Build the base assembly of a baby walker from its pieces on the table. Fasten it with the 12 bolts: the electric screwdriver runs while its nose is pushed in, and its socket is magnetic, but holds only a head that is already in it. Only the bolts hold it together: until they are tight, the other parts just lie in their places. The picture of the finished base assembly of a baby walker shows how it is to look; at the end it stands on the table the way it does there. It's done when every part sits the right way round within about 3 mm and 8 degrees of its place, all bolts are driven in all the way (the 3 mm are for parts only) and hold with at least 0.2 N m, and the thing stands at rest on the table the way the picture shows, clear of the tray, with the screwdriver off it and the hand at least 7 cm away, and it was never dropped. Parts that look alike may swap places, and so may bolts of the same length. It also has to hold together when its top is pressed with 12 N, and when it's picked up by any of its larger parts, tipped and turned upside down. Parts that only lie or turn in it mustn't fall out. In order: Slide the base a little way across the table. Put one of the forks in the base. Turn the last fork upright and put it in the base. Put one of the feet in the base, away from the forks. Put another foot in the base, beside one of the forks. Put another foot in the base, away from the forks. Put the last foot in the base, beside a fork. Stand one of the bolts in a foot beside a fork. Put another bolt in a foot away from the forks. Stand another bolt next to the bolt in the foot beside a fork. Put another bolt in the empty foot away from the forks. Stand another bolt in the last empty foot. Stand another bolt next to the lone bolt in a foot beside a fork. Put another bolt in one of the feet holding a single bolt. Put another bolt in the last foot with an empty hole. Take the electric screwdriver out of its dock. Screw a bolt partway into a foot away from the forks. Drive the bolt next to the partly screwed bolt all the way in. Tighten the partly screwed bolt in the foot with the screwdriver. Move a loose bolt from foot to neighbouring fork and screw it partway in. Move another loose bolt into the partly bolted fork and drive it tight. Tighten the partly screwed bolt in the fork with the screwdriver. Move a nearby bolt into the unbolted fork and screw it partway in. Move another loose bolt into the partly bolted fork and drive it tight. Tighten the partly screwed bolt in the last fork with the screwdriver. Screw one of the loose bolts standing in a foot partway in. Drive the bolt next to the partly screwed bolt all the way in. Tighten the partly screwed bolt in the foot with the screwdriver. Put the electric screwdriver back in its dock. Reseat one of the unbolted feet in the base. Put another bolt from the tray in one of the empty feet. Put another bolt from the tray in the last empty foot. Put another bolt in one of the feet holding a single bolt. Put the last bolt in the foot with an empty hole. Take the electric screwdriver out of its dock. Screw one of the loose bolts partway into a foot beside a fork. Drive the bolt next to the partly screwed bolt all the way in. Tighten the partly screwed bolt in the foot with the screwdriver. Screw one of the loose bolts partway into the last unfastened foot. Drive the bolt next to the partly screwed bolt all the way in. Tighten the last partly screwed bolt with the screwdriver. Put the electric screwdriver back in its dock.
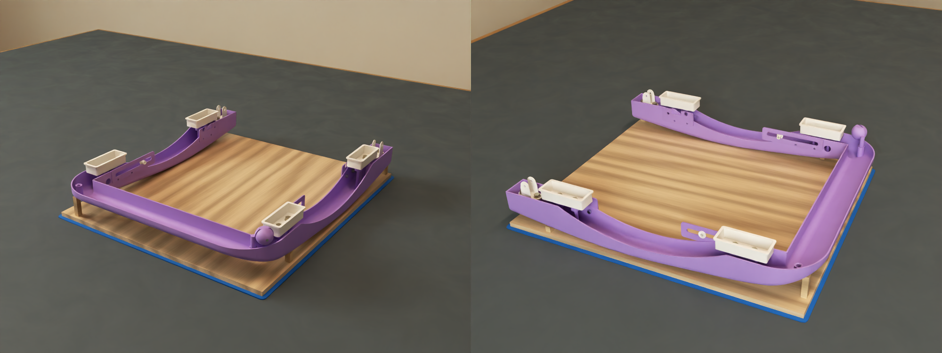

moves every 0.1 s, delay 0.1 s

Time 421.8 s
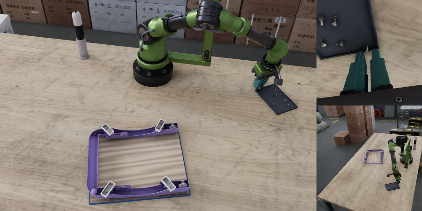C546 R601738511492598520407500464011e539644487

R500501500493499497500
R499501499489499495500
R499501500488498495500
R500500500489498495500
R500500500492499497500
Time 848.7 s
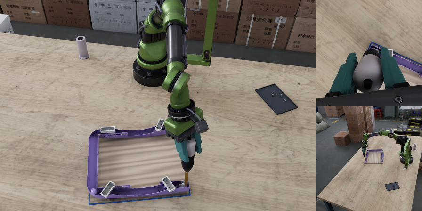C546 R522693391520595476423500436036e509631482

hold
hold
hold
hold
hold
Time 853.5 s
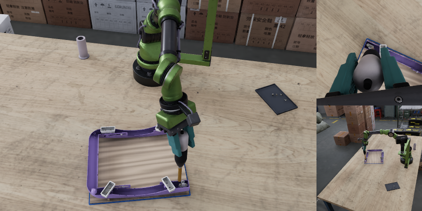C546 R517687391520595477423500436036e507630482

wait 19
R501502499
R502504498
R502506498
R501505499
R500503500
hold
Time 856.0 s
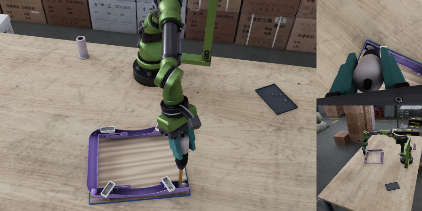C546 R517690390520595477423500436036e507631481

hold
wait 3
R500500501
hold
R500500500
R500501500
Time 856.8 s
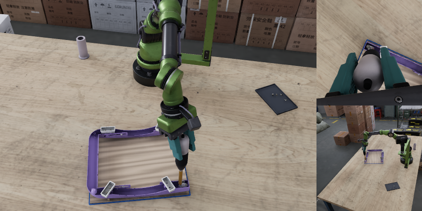C546 R517690390520595477423500436036e507631481

R500502500
R500502500
R500502500
R500501500
R500502500
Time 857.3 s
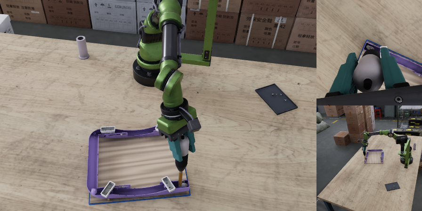C546 R517691390520595476423500436036e507631481

R500503500
R500504500
R500505500
R500506500
R500506500
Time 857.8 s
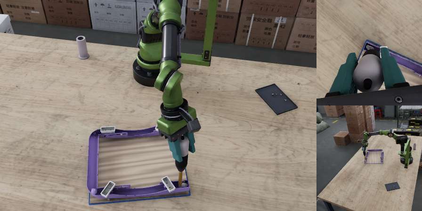C546 R517692390520595477423500436036e507631481

R500506500
R500507500
R500506500
R500506500
hold
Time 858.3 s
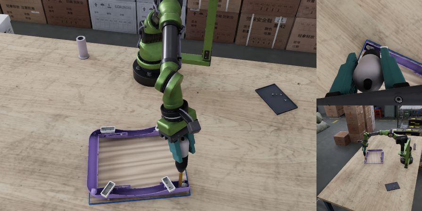C546 R517693390520595477423500436036e507631481

hold
hold
hold
hold
hold
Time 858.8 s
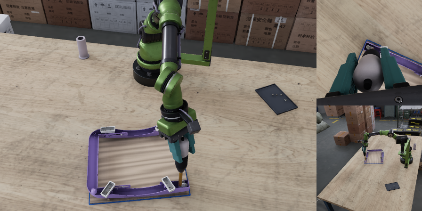C546 R517693390520595477423500436036e507631481

hold
hold
hold
hold
hold
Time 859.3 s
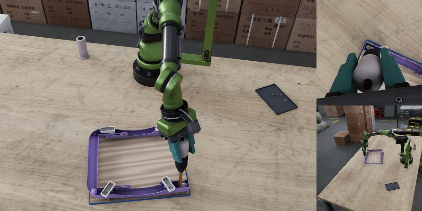C546 R517693390520595477423500436036e507631481

hold
hold
hold
hold
hold
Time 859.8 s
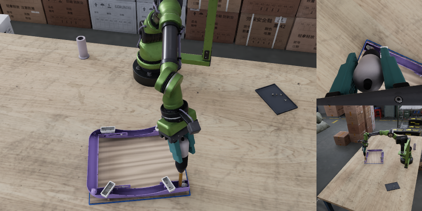C546 R517693390520595477423500436036e507631481

hold
hold
hold
hold
hold
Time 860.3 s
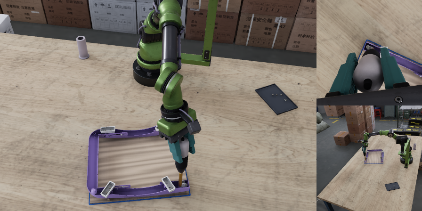C546 R517693390520595477423500436036e507631481

hold
hold
hold
hold
hold
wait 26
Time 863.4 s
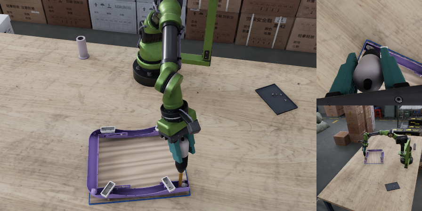C546 R517693390520595477423500436036e507631481

hold
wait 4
R500501500
R500497500
R499487500
R496477500500501500500
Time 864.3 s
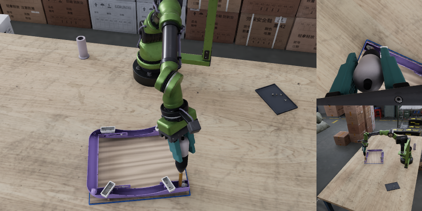C546 R517692390520595477423500436036e507631481

R489470499500503500500
R481473498500504500500
R471481498500506500500
R462490498500508500500
R457496497500509500500
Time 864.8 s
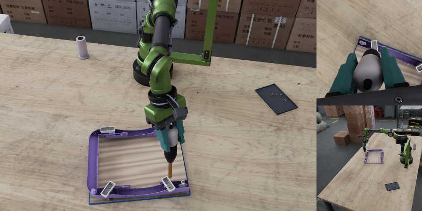C546 R507680390518595475418501442036e504631481

R455498497500509500500
R455499497500509501500
R455499497500509501500
R455499497500509500500
R455499497500509500500
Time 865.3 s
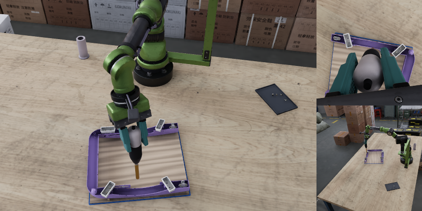C546 R483680388513595473410500457036e496632479

R459502498500509500500
R465504498500508500500
R475508498500505500500
R485511499500503500500
R494509500
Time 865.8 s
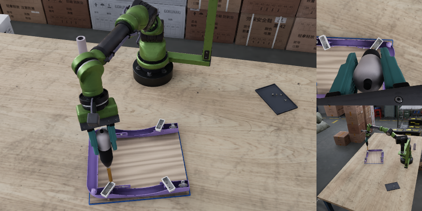C546 R464683387510595472405501469036e488636475

R498505500
hold
hold
R501499501
hold
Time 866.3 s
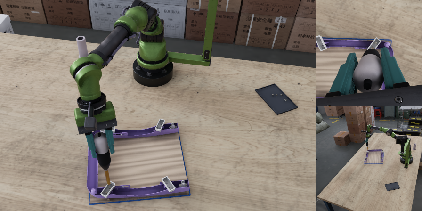C546 R463685387510595472405501470036e487636475

hold
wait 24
R500501499
R500504498
R500507498
R500508499500500499500
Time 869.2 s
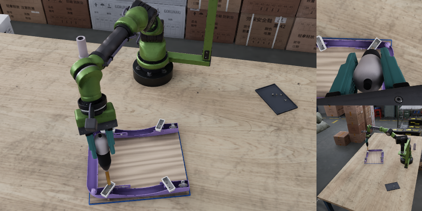C546 R464686387510595472405501470036e487637475

R500506499
R499504500
R500501500
hold
hold
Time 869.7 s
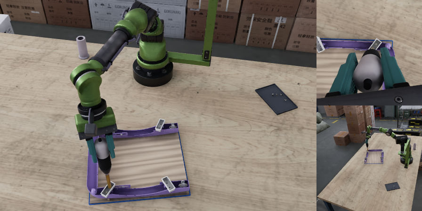C546 R464689386510595472405502470036e487637474

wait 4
R500500500
hold
R500501501
hold
R500500500
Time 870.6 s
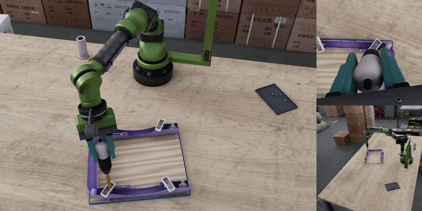C546 R463690386510595472405501470036e487637474

hold
R500500500
hold
hold
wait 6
R501501500
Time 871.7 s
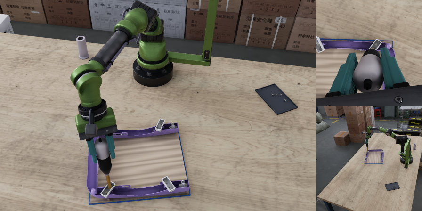C546 R464690386510595472405501470036e487637474

hold
R502500500
hold
hold
R500500500
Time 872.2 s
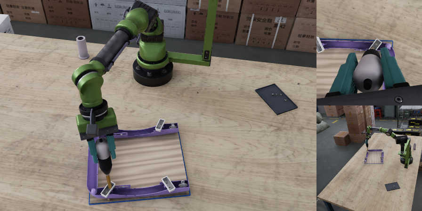C546 R464690386510595472405501470036e488637475

R499500500
R499500500500498499500
R500501500500492500500
R501501500500487500500
R501500501500485500500
R501500501500485500500
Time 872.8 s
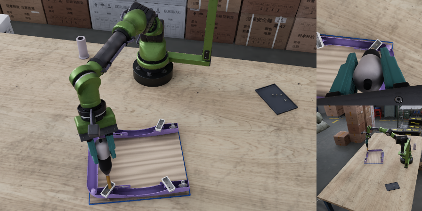C546 R464690386513595473408501460036e486638474

R501500501500485500500
R500500501500485500500
R500500501500485500500
R500500500500486500500
R501500500501486500500
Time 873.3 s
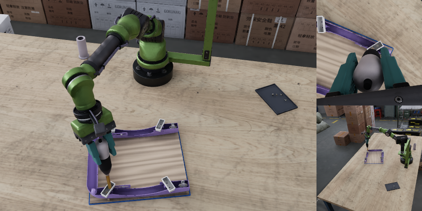C546 R464690387520595477423501436036e481642472

R501499501500488500500
hold
R500499500500498500500
hold
hold
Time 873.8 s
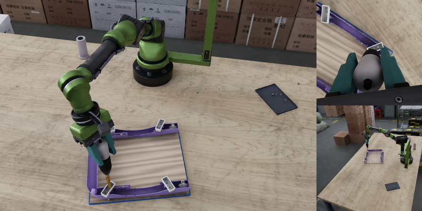C546 R465691387523595481435501424036e479646470

hold
hold
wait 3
R500500500
hold
hold
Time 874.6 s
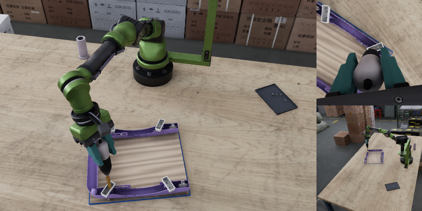C546 R465691387523595481435501424036e479646469

hold
hold
hold
hold
hold
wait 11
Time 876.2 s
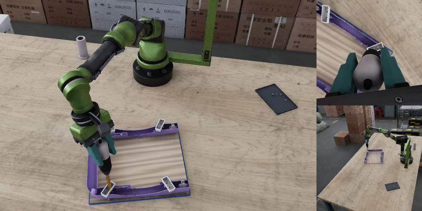C546 R465691387523595481435501424036e479646469

hold
hold
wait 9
R500499500
R500497499
R501495499
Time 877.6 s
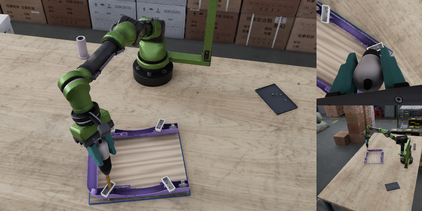C546 R465691387523595481435501424036e479646469

R500495499
R500496499
hold
hold
hold
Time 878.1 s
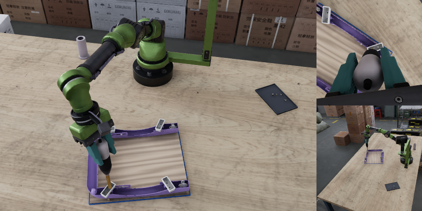C546 R465689386524595481435501424036e478647469

hold
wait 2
R501499500
hold
R501499500
R501499500
